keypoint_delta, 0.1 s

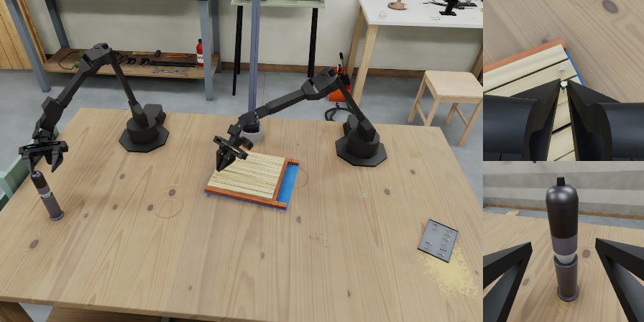R -665 839 895, 24 26 -94, -97 0 -25, 60. L -83 943 1021, -44 78 -44, -71 -1 70, 6. Camera 1005, 0 66 75, 100 0 0

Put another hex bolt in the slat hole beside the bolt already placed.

R500500500500500500500500500 L498502502502501496496501503
